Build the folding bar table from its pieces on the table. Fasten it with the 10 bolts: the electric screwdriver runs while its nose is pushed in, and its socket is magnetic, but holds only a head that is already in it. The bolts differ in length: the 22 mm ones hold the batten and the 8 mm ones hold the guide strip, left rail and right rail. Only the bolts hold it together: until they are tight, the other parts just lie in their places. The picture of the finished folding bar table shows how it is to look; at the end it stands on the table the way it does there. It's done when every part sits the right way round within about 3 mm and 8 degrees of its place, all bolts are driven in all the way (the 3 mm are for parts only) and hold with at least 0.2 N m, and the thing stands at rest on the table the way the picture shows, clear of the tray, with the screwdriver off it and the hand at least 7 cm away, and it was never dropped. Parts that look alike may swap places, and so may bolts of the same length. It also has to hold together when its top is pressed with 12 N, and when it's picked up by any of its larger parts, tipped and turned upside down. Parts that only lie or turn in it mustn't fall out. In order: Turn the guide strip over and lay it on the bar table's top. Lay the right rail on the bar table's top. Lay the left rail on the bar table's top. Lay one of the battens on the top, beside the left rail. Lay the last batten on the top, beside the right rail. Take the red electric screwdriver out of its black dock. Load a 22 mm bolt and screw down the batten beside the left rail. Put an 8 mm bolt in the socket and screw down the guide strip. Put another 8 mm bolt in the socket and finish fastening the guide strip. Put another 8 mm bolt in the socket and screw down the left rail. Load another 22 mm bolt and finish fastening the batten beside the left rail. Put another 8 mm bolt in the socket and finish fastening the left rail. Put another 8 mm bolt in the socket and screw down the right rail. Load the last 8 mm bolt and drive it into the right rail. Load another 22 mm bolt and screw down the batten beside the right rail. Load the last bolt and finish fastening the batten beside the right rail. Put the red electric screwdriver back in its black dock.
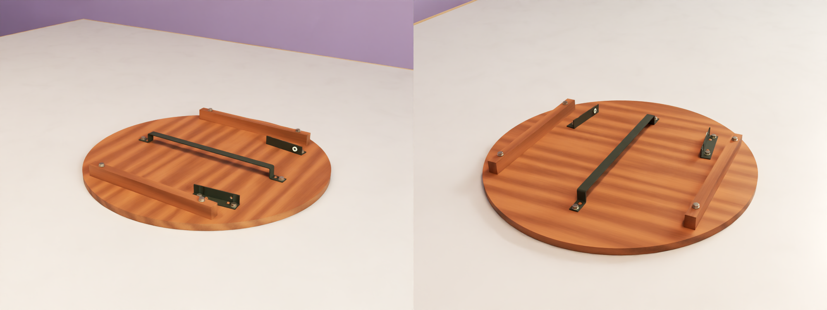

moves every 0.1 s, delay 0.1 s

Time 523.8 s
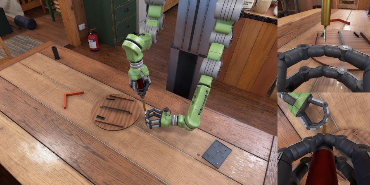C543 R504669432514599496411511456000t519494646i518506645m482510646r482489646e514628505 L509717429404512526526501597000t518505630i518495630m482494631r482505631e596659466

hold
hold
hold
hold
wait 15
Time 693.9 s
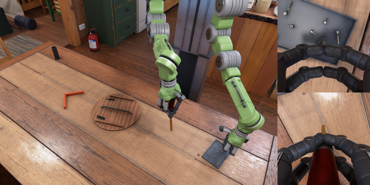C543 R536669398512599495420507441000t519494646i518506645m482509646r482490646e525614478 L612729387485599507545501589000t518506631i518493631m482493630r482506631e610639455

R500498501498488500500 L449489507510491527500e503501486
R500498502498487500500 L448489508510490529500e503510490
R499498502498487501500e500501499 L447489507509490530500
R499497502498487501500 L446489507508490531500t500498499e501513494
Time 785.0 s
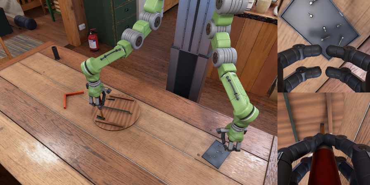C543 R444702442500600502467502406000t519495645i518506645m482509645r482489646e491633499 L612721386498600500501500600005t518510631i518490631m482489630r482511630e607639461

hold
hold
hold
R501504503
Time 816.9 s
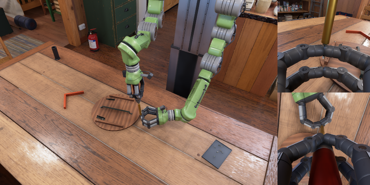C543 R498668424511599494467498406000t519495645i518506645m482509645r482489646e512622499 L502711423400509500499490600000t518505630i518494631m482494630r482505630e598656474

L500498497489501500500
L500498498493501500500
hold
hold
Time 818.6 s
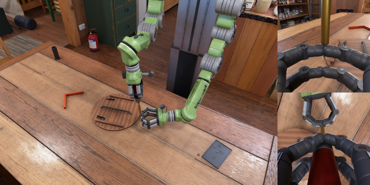C543 R498668424512599494493495400000t520495645i518506645m482508645r482489646e512622499 L502710421400509500500504600000t518505630i518494631m482494630r482505630e598656473

R501499501496471501500
R501499501498483501500 Li499512491
R501499501501507500500 Li499512491
R500499501503528499500 Li499512491
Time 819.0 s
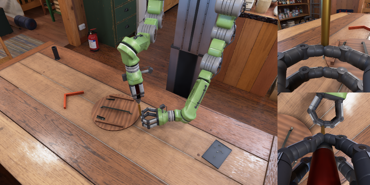C543 R498669424512599494522492403000t520495645i518506645m482508645r482489646e511624498 L502710421400509500500504600000t518505630i518494631m482494630r482505630e598656473

R500499502505543498500e500496502 Li499512491
R500499502505550498500 Li499512491
R500498501506552498500 Li500512492
R501498501505551497500 Lt500493496m500512493
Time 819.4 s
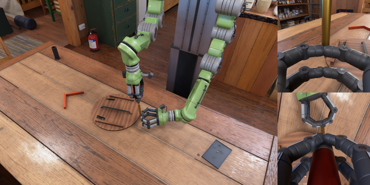C543 R498669424511599494465498406000t520495645i518506645m482509645r482489646e512622499 L502710421400509500500504600000t518504629i518495630m482494630r482505630e598656473

R501498501505546497500 Lt500496498i500508496m500508496r500492496
R501499502504537498500 Lt500497498i500507496m500507496r500493496
R501499501501515499500 Lt500496498
R501499501498492500500 Li500508495m500508495r500492495
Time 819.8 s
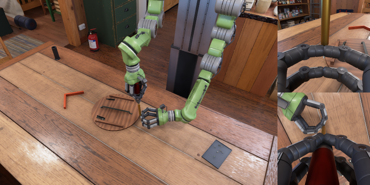C543 R499669423511599494419505441000t520495645i518506645m482509645r482489646e512618500 L502710421400509500500504600000t518504630i518495630m482494630r482506630e598656473

R500499501497474501500 Lt500495497i500509495m500509495r500491495
R500498501496466502500 Li500510494m500510494r500490494
R500498501496463501500e498510496 Lt500494496i500511493m500511493r500489493
R501499501496467501500 Lm500512493e499499498
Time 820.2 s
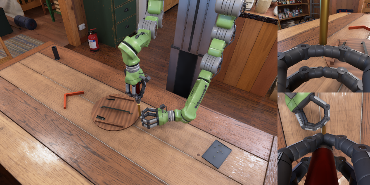C543 R498669424511599494445501416000t520495645i518506645m482509645r482489646e512619500 L502710421400509500500504600000t518504630i518495630m482494630r482505630e598656473

R501499501497480500500 Lt500493496i500512493r500488493
hold
hold
Li500512492
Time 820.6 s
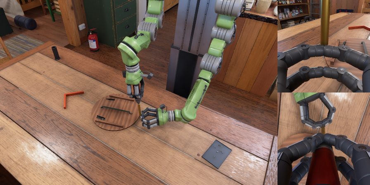C543 R498669424512599494467498406000t520495645i518506645m482509645r482489646e512622499 L502710421400509500500504600000t518504630i518495630m482494630r482505630e598656473

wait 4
Lt500494496i500510494m500510494r500490494
Lt500495497i500508495m500509495r500491495
Lt500496498i500507496m500508496r500493496
Lt500497498i500506496m500507496
L500500501m500506497r500494497
Li500505497
L500502501m500505497r500495497
L501503501t500498498
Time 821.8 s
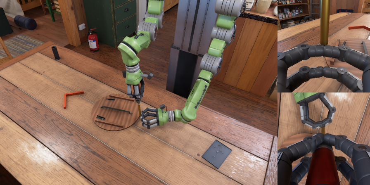C543 R498669424512599494467498406000t520495645i518506645m482509645r482489646e512622499 L502711421400509500500504600000t518504630i518495630m482494630r482505630e598656473

L501505501t500498499
L501507500i500504498m500505498
L501508500r500495498
L501509500
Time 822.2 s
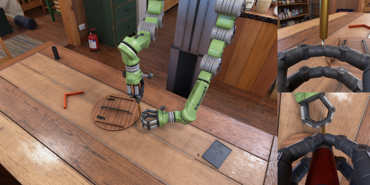C543 R498669424512599494467498406000t520495645i518506645m482508645r482489646e512622499 L502714421400509500500504600000t518505630i518495630m482494631r482506631e597657471

L501508501
L501506501
L501503501
hold
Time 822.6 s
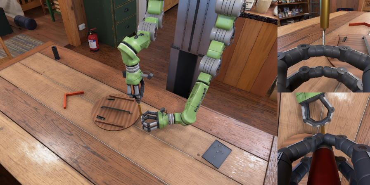C543 R498669424512599493467498406000t520495645i518506645m482509645r482489646e512622499 L503717421400509500500504600000t518504630i518495631m482494631r482506631e596657469

hold
hold
hold
hold
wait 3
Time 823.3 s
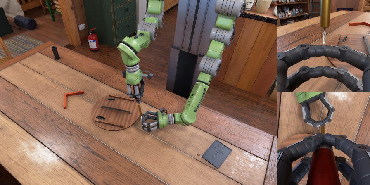C543 R498669424512599494467498406000t520495645i518506645m482509645r482489646e512622499 L503717421400509500500504600000t518504630i518495631m482494631r482506631e596657469

hold
hold
hold
hold
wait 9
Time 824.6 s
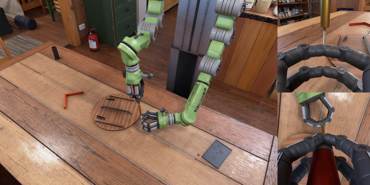C543 R498669424512599494467498406000t520495645i518506645m482509645r482489646e512622499 L503717421400509500500504600000t518504630i518495631m482494631r482506631e596657469

hold
hold
hold
hold
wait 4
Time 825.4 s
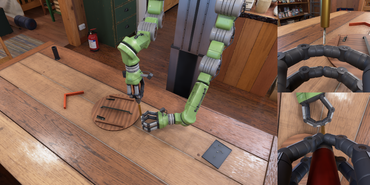C543 R498669424512599494467498406000t520495645i518506645m482509645r482489646e512622499 L503717421400509500500504600000t518504630i518495631m482494631r482506631e596657469

L502499501m500504497r500496497
R498499502500500501500 L506499499500501499500t500501499i500501498m500502498r500499498
R496501502 L512500497499502498500t500504500i500497499m500498499r500503499
R494503503501500501500 L520500494497504496500t500506501i500494500m500496500r500504500
R492504503 L529500491496505494500r500504500
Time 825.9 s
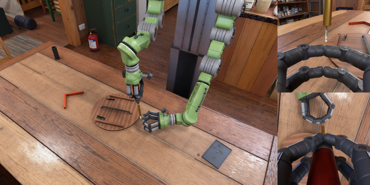C543 R498669424511599494467498406000t520495645i518506645m482509645r482489646e512622499 L505717420401511501502505600000t518506629i518495630m482493630r482507630e596657469

R489506504500500502500 L538500487495506492500
R487507504500500502500 L544500485494507490500
R486508505501500502500 L547500484494508488500
R485508505501500502500 L549500484494507487500
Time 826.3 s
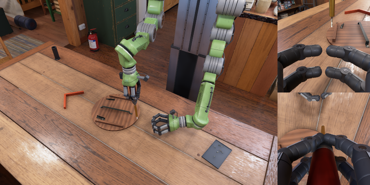C543 R493672425509599495467498406000t520495645i518506645m482509645r482489646e510623499 L520717415403521508511511599005t518511631i518490630m482490631r482511630e600656469

R484509505 L550501484495506485500
R484509505500500502500 L550500484495505483500
R485509505500500503500 L550500485496504482500
R485509505 L549500486496503481500
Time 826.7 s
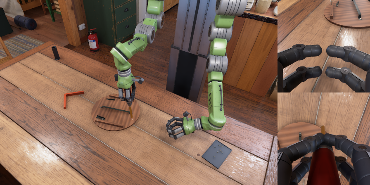C543 R486677426507600496467498406000t520495645i518506645m482509645r482489646e508626499 L543718408411544514523515596005t518511631i518489631m482490631r482511630e604652467

R485509505501500502500 L550500486497502480500
R485509505501500502500 L550500485497500478500
R485508504501500502500 L550501485498498477500
R485509505500500502500 L549501485498497477500
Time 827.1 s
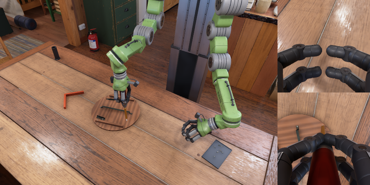C543 R479681428504600497467499406000t520495645i518506645m482509645r482489646e506628499 L564719401428568512527512595005t518511631i518489631m482490631r482511630e606649467

R486509505500500502500 L549500485498495477500
R487508505500500502500 L549500485499494476500
R490507504500500502500 L549499485499492475500
R492507503500500502500 L548499484499491474500
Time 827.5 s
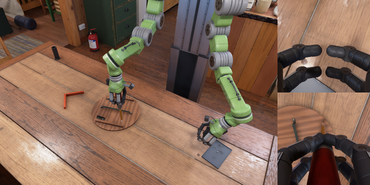C543 R474685429502600498467499406000t520495645i518506645m482509645r482489646e505629499 L582720396448585507524506597005t518511631i518489631m482490631r482511630e607648467

R495507502 L547500486499490475500
R497506502 L544500486499489476500
R499505502 L538501488500490479500
R500504502 L529500490500492483500
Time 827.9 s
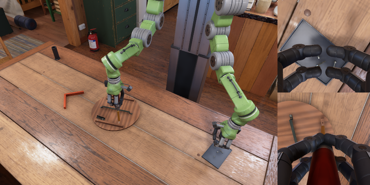C543 R471689430500600498467498406000t520495645i518506645m482509645r482489646e504631499 L602721390479598502511500599005t518511631i518489631m482490631r482511630e607647465

R500502501 L520500494499494488500
R500500501 L512500497499496492500
L506499499
hold
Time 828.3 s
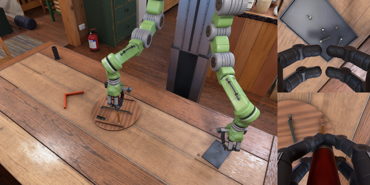C543 R471690430500600498467498406000t520495645i518506645m482509645r482489646e504631499 L612721386497600501501499600005t518511631i518489631m482490631r482511630e607646462

L500499501
hold
hold
hold
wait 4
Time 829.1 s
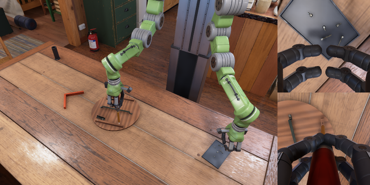C543 R471690430500600498467498406000t520495645i518506645m482509645r482489646e504631499 L612721386498600501502499600005t518511631i518489631m482490631r482511630e607646462

hold
hold
hold
hold
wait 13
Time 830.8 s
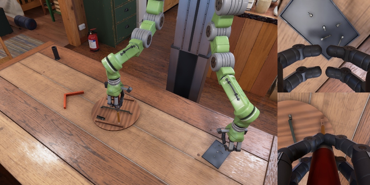C543 R471690430500600498467498406000t520495645i518506645m482509645r482489646e504631499 L612721386498600501502499600005t518511631i518489631m482490631r482511630e607646462

hold
hold
hold
hold
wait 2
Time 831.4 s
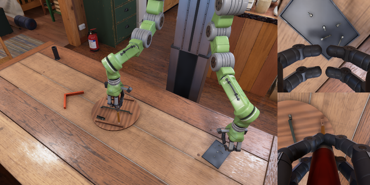C543 R471690430500600498467498406000t520495645i518506645m482509645r482489646e504631499 L612721386498600501502499600005t518511631i518489631m482490631r482511630e607646462

hold
hold
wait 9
R501499501
R503499501
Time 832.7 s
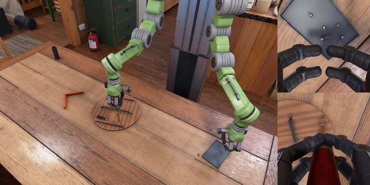C543 R471690430500600498467498406000t520495645i518506645m482509645r482489646e504631499 L612721386498600501502499600005t518511631i518489631m482490631r482511630e607646462

R504499500
R504501500
R502502500
R501502501
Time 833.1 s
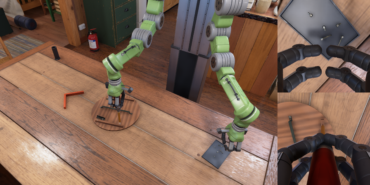C543 R472691429500600498467498406000t520495645i518506645m482509645r482489646e504632499 L612721386498600501502499600005t518511631i518489631m482490631r482511630e607646462

hold
hold
hold
hold
hold
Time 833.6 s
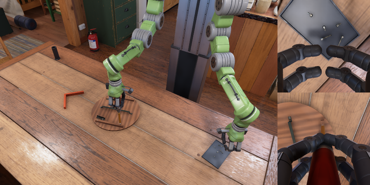C543 R473692429500600498467498406000t520495645i518506645m482509645r482489646e505632499 L612721386498600501502499600005t518511631i518489631m482490631r482511630e607646462

hold
hold
hold
hold
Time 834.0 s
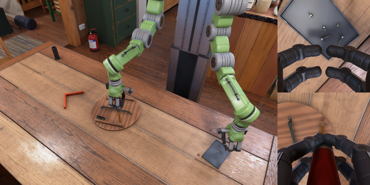C543 R473692429500600498467498406000t520495645i518506645m482509645r482489646e505632499 L612721386498600501502499600005t518511631i518489631m482490631r482511630e607646462

hold
hold
hold
hold
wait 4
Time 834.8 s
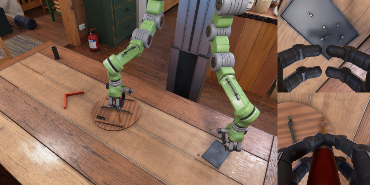C543 R473692429500600498467498406000t520495645i518506645m482509645r482489646e505632499 L612721386498600501502499600005t518511631i518489631m482490631r482511630e607646462

hold
hold
hold
hold
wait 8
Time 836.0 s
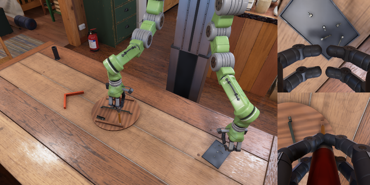C543 R473692429500600498467498406000t520495645i518506645m482509645r482489646e505632499 L612721386498600501502499600005t518511631i518489631m482490631r482511630e607646462

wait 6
R500500501
R500502501
R500503502
hold
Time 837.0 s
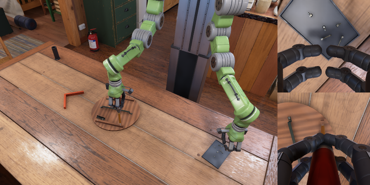C543 R473692429500600498467498406000t520495645i518506645m482509645r482489646e505632499 L612721386498600501502499600005t518511631i518489631m482490631r482511630e607646462

hold
R500498501500500500500
hold
hold
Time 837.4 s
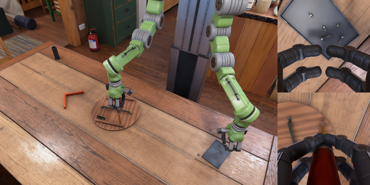C543 R473693429500600498467498406000t520495645i518506645m482509645r482489646e504632499 L612721386498600501502499600005t518511631i518489631m482490631r482511630e607646462

hold
hold
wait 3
R501500502
R501502502
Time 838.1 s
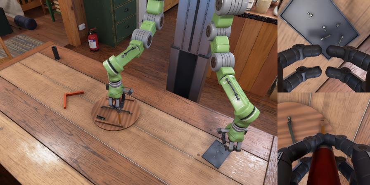C543 R473693429500600498467498406000t520495645i518506645m482509645r482489646e505632499 L612721386498600501502499600005t518511631i518489631m482490631r482511630e607646462

R500503501
R500503501
R500502501
R500501502
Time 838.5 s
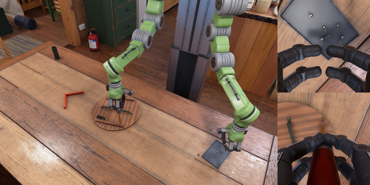C543 R473695429500600498467499406000t520495645i518506645m482508645r482489646e505633499 L612721386498600501502499600005t518511631i518489631m482490631r482511630e607646462

hold
hold
hold
hold
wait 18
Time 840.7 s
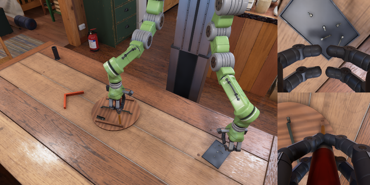C543 R473695429500600498467498406000t520495645i518506645m482508645r482489646e505633499 L612721386498600501502499600005t518511631i518489631m482490631r482511630e607646462

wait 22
R500501501
R500503501
R500503501
R500502502
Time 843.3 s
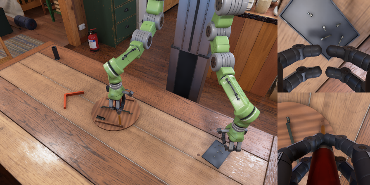C543 R473696429500600498467498406000t520495645i518506645m482508645r482489646e505633499 L612721386498600501502499600005t518511631i518489631m482490631r482511630e607646462

R501503502
hold
R501504501
hold
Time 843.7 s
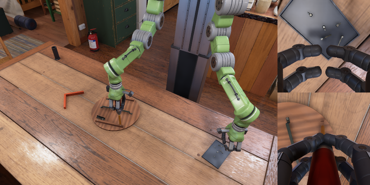C543 R473696429500600498467498406000t520495645i518506645m482508645r482489646e505634499 L612721386498600501502499600005t518511631i518489631m482490631r482511630e607646462

hold
R501503502
hold
hold
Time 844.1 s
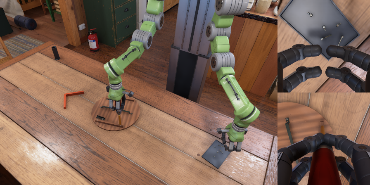C543 R473697429500600498467498406000t520495645i518506645m482508645r482489646e505634499 L612721386498600501502499600005t518511631i518489631m482490631r482511630e607646462

R501503503
hold
R500503503
hold
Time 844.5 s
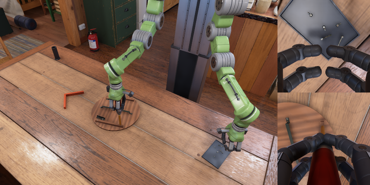C543 R473697429500600498467498406000t520495645i518506645m482508645r482489646e505634499 L612721386498600501502499600005t518511631i518489631m482490631r482511630e607646462

hold
R500503503
R500503502
R499503502
